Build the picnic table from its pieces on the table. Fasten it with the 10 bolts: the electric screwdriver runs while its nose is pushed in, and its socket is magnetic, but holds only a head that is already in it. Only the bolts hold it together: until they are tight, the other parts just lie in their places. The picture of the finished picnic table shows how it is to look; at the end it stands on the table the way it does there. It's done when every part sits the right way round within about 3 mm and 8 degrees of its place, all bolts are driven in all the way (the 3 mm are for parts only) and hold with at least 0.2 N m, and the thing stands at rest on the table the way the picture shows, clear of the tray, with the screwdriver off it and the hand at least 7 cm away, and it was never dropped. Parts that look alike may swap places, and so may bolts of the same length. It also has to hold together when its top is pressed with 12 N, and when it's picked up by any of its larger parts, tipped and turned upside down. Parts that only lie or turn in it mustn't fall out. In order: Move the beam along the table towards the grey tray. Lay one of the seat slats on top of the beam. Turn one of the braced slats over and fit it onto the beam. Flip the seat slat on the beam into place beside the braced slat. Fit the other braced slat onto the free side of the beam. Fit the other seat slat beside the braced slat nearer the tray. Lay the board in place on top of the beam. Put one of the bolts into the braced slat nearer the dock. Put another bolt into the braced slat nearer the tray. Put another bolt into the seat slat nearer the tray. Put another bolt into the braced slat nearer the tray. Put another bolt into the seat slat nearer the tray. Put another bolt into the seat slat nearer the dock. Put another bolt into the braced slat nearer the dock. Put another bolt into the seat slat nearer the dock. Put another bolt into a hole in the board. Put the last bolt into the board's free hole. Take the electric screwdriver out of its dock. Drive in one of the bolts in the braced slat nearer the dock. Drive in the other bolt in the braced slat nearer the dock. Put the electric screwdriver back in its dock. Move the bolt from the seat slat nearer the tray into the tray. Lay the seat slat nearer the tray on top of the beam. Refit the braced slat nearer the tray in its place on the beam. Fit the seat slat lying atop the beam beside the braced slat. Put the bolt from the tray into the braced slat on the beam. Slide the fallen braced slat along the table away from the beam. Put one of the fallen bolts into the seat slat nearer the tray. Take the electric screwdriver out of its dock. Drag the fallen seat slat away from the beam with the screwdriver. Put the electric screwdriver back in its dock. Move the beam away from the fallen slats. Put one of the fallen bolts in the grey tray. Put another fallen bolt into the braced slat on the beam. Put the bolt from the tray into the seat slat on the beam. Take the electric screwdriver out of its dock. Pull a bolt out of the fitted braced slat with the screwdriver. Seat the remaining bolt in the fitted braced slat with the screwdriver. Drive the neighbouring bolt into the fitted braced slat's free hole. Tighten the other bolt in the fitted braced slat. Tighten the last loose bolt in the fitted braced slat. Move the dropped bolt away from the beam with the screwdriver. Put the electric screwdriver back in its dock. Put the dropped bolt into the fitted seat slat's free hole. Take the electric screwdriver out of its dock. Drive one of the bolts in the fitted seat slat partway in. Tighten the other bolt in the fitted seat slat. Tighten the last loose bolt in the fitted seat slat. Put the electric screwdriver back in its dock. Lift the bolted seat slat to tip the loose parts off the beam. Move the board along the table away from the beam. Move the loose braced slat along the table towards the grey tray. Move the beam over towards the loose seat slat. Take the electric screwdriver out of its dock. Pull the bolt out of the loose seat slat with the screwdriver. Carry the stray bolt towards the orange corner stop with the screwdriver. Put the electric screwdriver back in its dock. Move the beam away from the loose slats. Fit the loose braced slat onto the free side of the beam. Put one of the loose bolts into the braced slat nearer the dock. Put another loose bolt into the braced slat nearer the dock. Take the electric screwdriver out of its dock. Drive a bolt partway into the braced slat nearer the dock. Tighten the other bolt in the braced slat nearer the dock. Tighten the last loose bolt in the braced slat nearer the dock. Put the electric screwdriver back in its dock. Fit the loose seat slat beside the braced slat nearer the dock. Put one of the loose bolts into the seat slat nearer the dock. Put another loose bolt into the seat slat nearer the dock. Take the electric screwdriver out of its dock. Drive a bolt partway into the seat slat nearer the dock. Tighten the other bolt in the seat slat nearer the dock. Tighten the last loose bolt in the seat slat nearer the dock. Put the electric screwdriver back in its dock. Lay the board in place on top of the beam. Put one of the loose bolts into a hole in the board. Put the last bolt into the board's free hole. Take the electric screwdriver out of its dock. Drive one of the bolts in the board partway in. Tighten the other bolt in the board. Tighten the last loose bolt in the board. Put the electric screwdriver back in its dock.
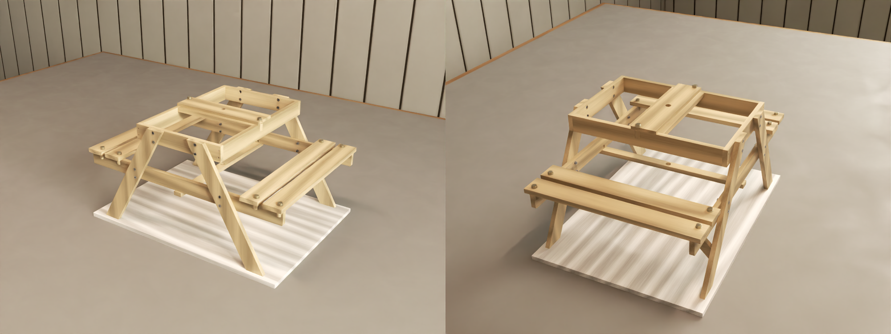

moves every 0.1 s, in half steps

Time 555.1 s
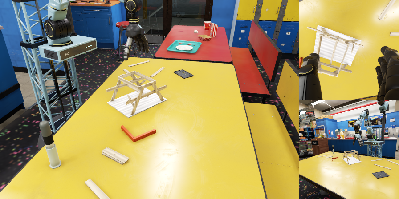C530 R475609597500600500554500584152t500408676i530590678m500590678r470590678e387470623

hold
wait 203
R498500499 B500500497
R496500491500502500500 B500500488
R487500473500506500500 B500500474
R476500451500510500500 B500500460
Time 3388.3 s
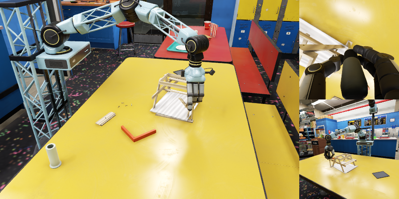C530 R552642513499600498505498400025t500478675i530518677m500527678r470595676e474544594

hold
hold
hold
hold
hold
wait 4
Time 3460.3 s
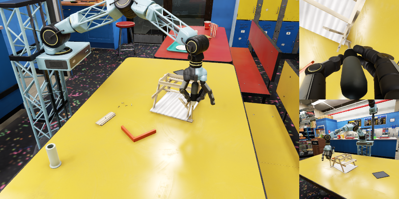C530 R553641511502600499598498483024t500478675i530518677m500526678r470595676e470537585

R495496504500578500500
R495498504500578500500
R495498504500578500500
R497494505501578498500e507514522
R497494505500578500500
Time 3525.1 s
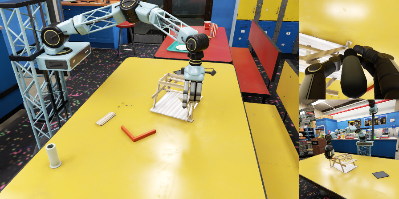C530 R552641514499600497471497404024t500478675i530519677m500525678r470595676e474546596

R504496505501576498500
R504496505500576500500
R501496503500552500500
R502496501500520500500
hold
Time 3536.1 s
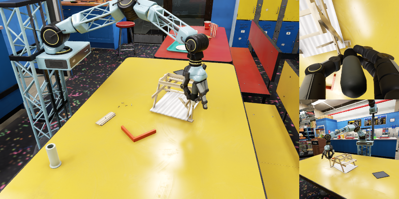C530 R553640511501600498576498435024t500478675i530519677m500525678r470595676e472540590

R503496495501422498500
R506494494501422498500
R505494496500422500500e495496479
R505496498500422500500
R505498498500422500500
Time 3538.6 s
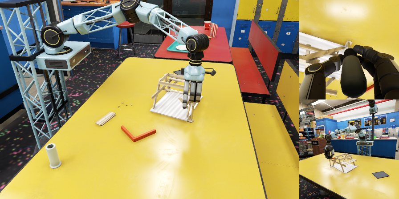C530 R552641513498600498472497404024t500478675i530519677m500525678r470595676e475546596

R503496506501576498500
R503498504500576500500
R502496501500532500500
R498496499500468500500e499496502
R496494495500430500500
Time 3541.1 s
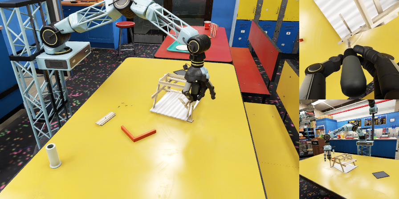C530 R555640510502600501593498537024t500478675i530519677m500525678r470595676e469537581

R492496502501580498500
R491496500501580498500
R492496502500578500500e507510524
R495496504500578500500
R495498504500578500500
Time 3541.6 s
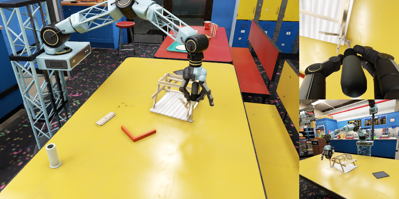C530 R553641510503600499593497464024t500478675i530519677m500525678r470595676e471538588

R494494503502578501500
R494496506502578501500e509514521
R497496505500578500500
R498496508500578500500
R499496506500578500500
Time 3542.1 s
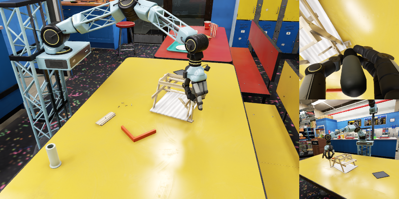C530 R552641512501600498544498410024t500478675i530519677m500525678r470595676e473542593

R501496507500578500500e508518518
R500496509500576500500
R501496507500576500500
R502496505501578498500
R503496506501578498500e506520510
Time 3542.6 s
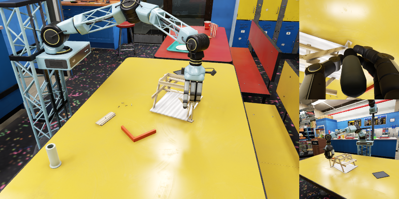C530 R553640513499600498473498404024t500478675i530519677m500525678r470595676e475546596

R502496505500578500500
R504498505500578500500
R504496502500554500500
R500496500500522500500
hold
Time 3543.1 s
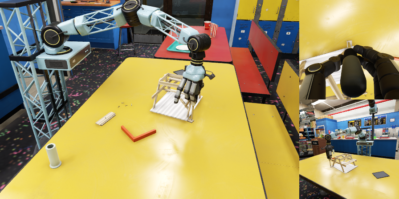C530 R553641514497600499427497432024t500478675i530519677m500525678r470595676e476550597

hold
hold
hold
hold
hold
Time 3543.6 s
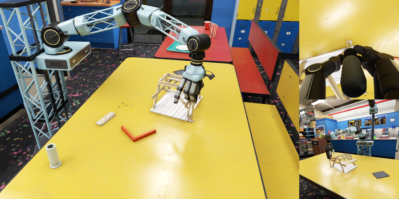C530 R553641514498600499427498432024t500478675i530519677m500525678r470595676e476550597

hold
hold
hold
hold
hold
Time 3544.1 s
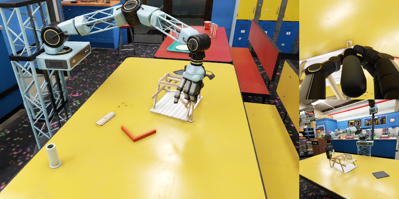C530 R553641514498600499427498432024t500478675i530519677m500525678r470595676e476550597

hold
hold
hold
hold
R500498500
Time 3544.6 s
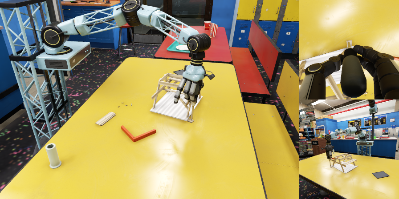C530 R553641514498600499427498432024t500478675i530519677m500525678r470595676e476550597

hold
hold
hold
hold
R500496500498502499500
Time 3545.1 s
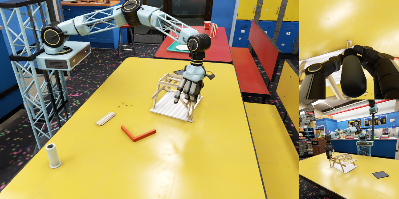C530 R553641514498600499427498432024t500478675i530519677m500525678r470595676e476550597

hold
hold
R498496499500500500500
hold
hold
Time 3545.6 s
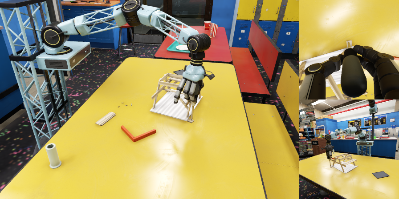C530 R553641514498600499427497432024t500478675i530519677m500525678r470595676e476550597

hold
hold
R500498500
hold
hold
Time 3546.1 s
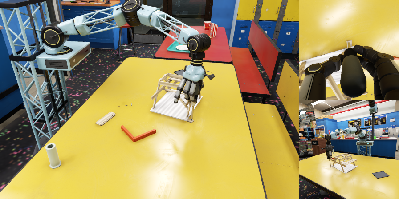C530 R553641514498600499427497432024t500478675i530519677m500525678r470595676e476550597

hold
hold
hold
hold
hold
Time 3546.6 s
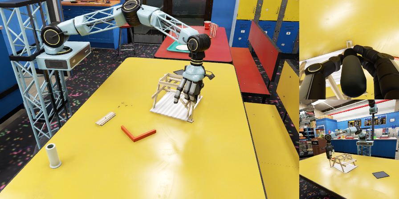C530 R553641514498600499427497432024t500478675i530519677m500525678r470595676e476550597

hold
hold
hold
hold
hold
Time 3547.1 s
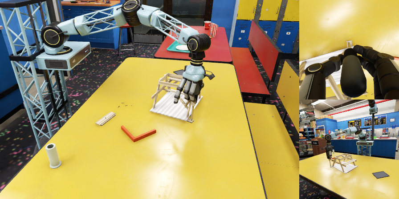C530 R553641514498600499427497432024t500478675i530519677m500525678r470595676e476550597

hold
Rm500481493
hold
hold
hold
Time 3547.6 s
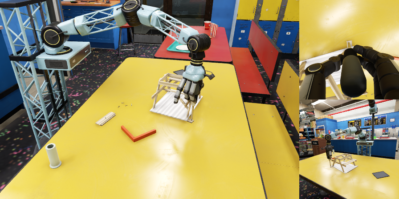C530 R553641514498600499427497432024t500478675i530519677m500525678r470595676e476550597

hold
hold
hold
hold
hold
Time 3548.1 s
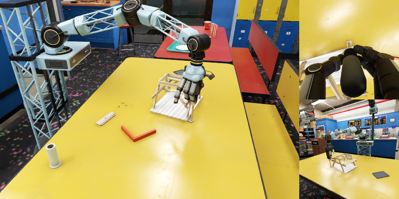C530 R553641514498600499427497432024t500478675i530519677m500525678r470595676e476550597

hold
hold
hold
hold
hold
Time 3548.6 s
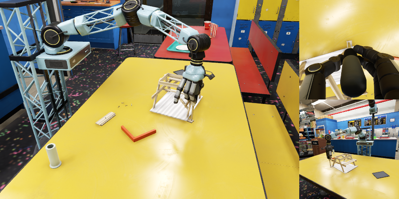C530 R553641514498600499427497432024t500478675i530519677m500525678r470595676e476550597

hold
hold
hold
hold
hold
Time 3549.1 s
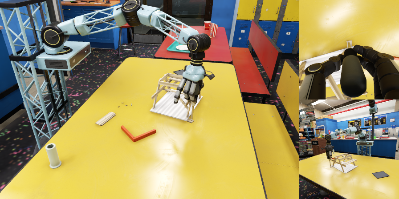C530 R553641514498600499427497432024t500478675i530519677m500525678r470595676e476550597

hold
hold
hold
Rt500524489
hold
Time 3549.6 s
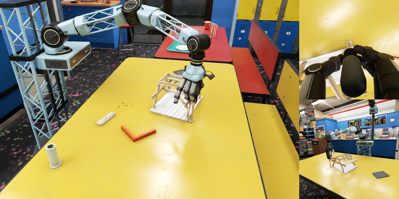C530 R553641514498600499427497432024t500478675i530519677m500525678r470595676e476550597

hold
hold
hold
hold
hold
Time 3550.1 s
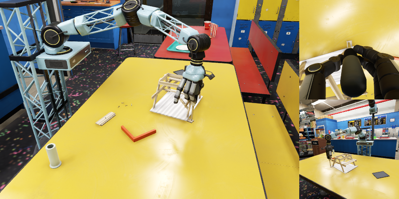C530 R553641514498600499427497432024t500478675i530519677m500525678r470595676e476550597

hold
hold
hold
hold
hold
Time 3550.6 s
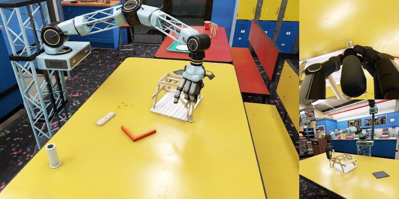C530 R553641514498600499427497432024t500478675i530519677m500525678r470595676e476550597

hold
hold
hold
hold
hold
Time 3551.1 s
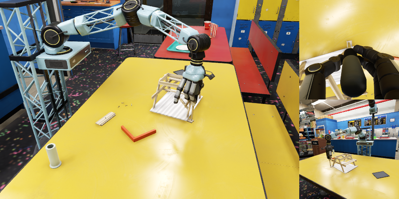C530 R553641514498600499427497432024t500478675i530519677m500525678r470595676e476550597

hold
hold
hold
hold
hold
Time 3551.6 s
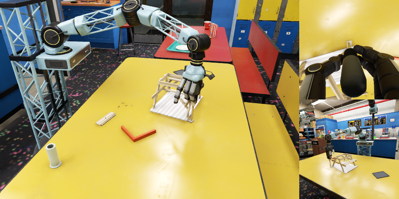C530 R553641514498600499427497432024t500478675i530519677m500525678r470595676e476550597

hold
hold
hold
hold
Ri500479491
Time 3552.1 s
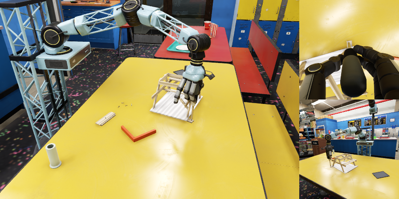C530 R553641514498600499427497432024t500478675i530519677m500525678r470595676e476550597

hold
hold
hold
hold
hold
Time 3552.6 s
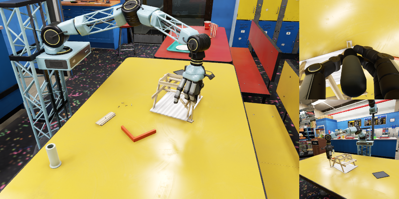C530 R553641514498600499427497432024t500478675i530519677m500525678r470595676e476550597

hold
Rm500481494
hold
hold
hold
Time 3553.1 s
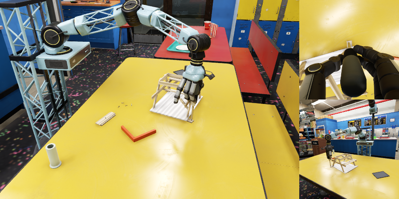C530 R553641514498600499427497432024t500478675i530519677m500525678r470595676e476550597

hold
hold
hold
hold
hold
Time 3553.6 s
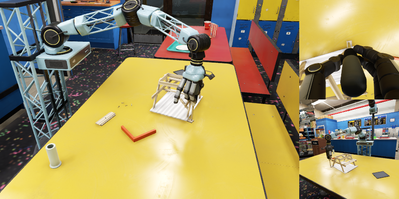C530 R553641514498600499427497432024t500478675i530519677m500525678r470595676e476550597

hold
hold
hold
hold
hold
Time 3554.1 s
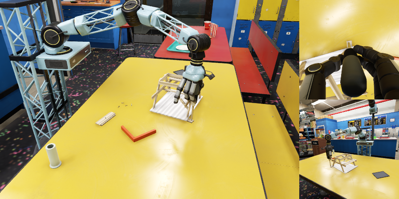C530 R553641514498600499427497432024t500478675i530519677m500525678r470595676e476550597

hold
hold
hold
hold
hold
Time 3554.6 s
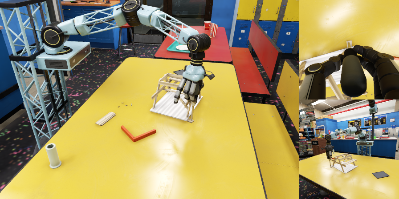C530 R553641514498600499427497432024t500478675i530519677m500525678r470595676e476550597

hold
hold
hold
hold
hold
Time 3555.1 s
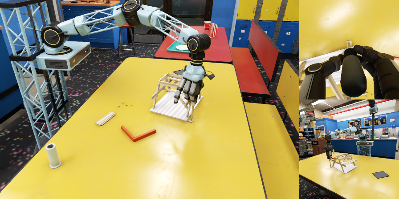C530 R553641514498600499427497432024t500478675i530519677m500525678r470595676e476550597

R500496500
R502494501
hold
R499494502
R497492501
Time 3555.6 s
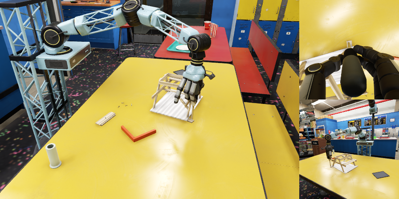C530 R553641514498600499427497432024t500478675i530519677m500525678r470595676e476550597

hold
hold
R500496500
hold
hold
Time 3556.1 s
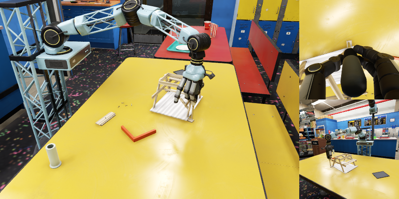C530 R553640514498600499427497432024t500478675i530519677m500525678r470595676e476550597

hold
hold
hold
hold
hold
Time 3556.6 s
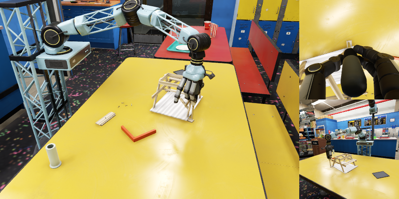C530 R553640514498600499427497432024t500478675i530519677m500525678r470595676e476550597

hold
hold
R498496499500482500500
R496496498500450500500e498492499
R496494495500430500500
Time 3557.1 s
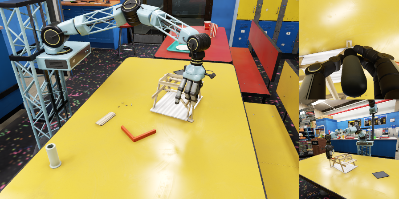C530 R553640514498600498439497421024t500478675i530519677m500525678r470595676e476549597

R496494495500422500500
R497494494500422500500
R498496495500422500500e497484494
R500498496500422500500
R498498495501422498500
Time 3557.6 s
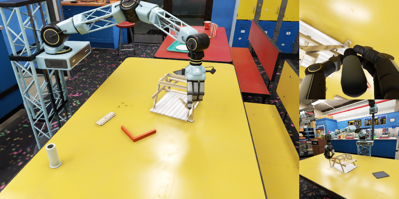C530 R553640513499600498509498400024t500478675i530519677m500525678r470595676e474544595

R498496492501422498500
R499496493498422499500e493488487
R505498496498422499500
R504496497500424500500
R503496495500424500500e494488481
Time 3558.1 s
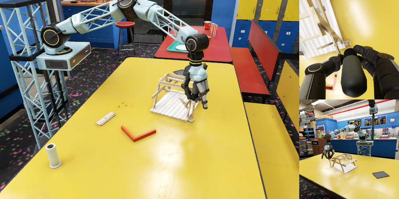C530 R553640511502600498573497432024t500478675i530519677m500525678r470595676e472540590

R502498496500422500500
R504498500500422500500
R504496497500422500500
R505496498501422498500e495494479
R506496501501424498500
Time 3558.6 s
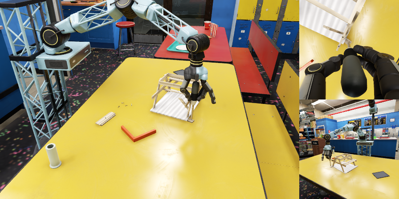C530 R554640510503600500600497500024t500478675i530519677m500525678r470595676e470538585

R506498501500424500500
R506496501500422500500
hold
R498496499500520500500
R496498500500566500500e509506521
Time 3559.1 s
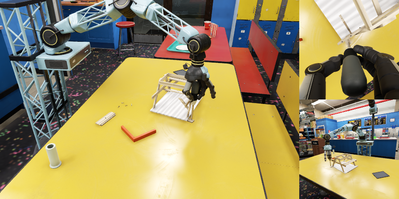C530 R555640510502600501592497539024t500478675i530519677m500525678r470595676e469537581

R493498501500578500500
R493498501500578500500m500481493
R493498501500578500500
R495498502500578500500e508512523
R494496503500578500500
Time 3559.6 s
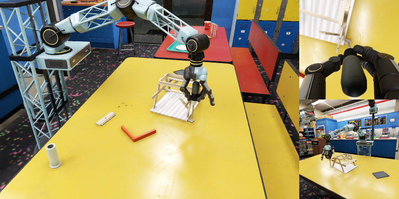C530 R554640511502600499594497467024t500478675i530519677m500525678r470595676e471539587

R495496504500578500500
R496494503500578500500
R495498504500576500500e509514521
R496498507500576500500
R499498506500578500500
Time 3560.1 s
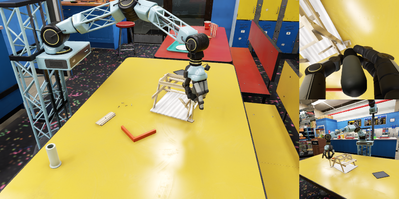C530 R553640512500600498547498412024t500478675i530519677m500525678r470595676e473542593

R498496504500578500500
R499498506500578500500e508518515
R501498507500578500500
R502498505501578498500
R500498504501578498500e506518510
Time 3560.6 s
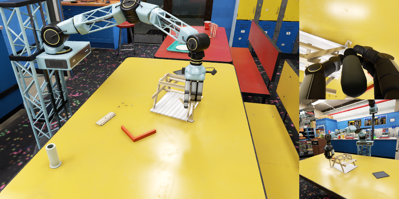C530 R553640513499600498475498403024t500478675i530519677m500525678r470595676e475546596

R500498504500576500500
R505500507500576500500
hold
R496496498500480500500
R496496495500436500500
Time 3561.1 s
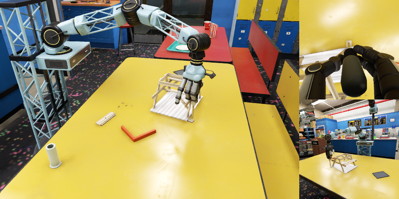C530 R553640514498600499439498421024t500478675i530519677m500525678r470595676e476549597

R497494494498422499500e496484498
R497494494498420499500
R499496497500420500500
R498496495500422500500
R498496495500422500500e494486490
